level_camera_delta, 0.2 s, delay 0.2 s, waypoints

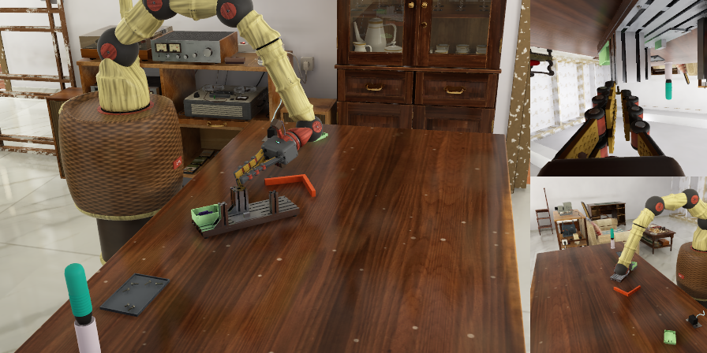R -92 697 1643, -72 27 -64, 67 0 -74, 6. Base. Camera 809, -2 39 92, 100 4 0

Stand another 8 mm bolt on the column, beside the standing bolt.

R501504501499500501501 B500500500
